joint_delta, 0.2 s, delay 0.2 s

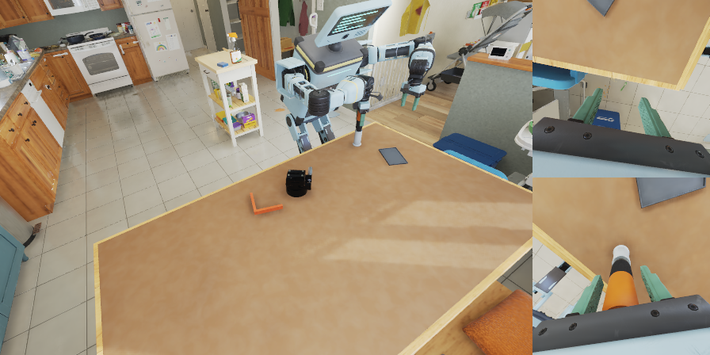R joints 115 16 -90 118 88 -90 42, 362 -9 912, 1 1 -100, 86 -50 0, 62. L joints 129 57 -100 118 95 -87 150, 444 261 942, 0 0 -100, -100 1 0, 60. Torso joints 399. Base. Camera 1279 -1024 1617, -71 32 -63, 48 87 -11

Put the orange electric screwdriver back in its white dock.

R521500526502533481502510 B500500500
